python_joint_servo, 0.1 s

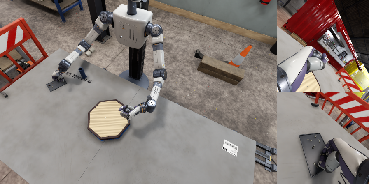R joints 31 34 -18 81 3 -89 85, 620 -456 -1, 17 4 -98, 26 -97 0, 4, tips 18 34 106, 18 61 108, 7 43 74, -10 40 66, -22 39 60. L joints 46 26 -15 56 121 -48 1, 750 218 245, 13 -99 6, -98 -14 -15, 0, tips 36 -65 102, 19 -35 72, 5 -33 72, -9 -29 69, -21 -28 67. Torso joints 630. Base. Camera 1071 446 1048, -51 -17 -84, -38 92 5
right.servo_j([0.534, 0.591, -0.319, 1.412, 0.050, -1.551, 1.478])
right.gripper.move(0.004)
right.move_thumb(0.018, 0.034, 0.106)
right.move_index(0.018, 0.061, 0.108)
right.move_middle(0.007, 0.043, 0.074)
right.move_ring(-0.010, 0.040, 0.066)
right.move_little(-0.022, 0.039, 0.060)
left.servo_j([0.806, 0.449, -0.259, 0.972, 2.108, -0.840, 0.013])
left.gripper.move(0.000)
left.move_thumb(0.036, -0.065, 0.102)
left.move_index(0.019, -0.035, 0.072)
left.move_middle(0.005, -0.033, 0.072)
left.move_ring(-0.009, -0.029, 0.069)
left.move_little(-0.021, -0.028, 0.067)
torso.move(0.630)
base.move(0.000, 0.000, 0.000)

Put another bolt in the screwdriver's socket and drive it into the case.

right.servo_j([0.531, 0.590, -0.320, 1.409, 0.050, -1.547, 1.480])
right.move_thumb(0.018, 0.034, 0.107)
right.move_little(-0.021, 0.039, 0.060)
left.servo_j([0.805, 0.450, -0.262, 0.975, 2.104, -0.838, 0.013])
left.move_thumb(0.034, -0.074, 0.097)
left.move_index(0.021, -0.043, 0.055)
left.move_middle(0.005, -0.044, 0.055)
left.move_ring(-0.010, -0.041, 0.052)
left.move_little(-0.022, -0.041, 0.046)
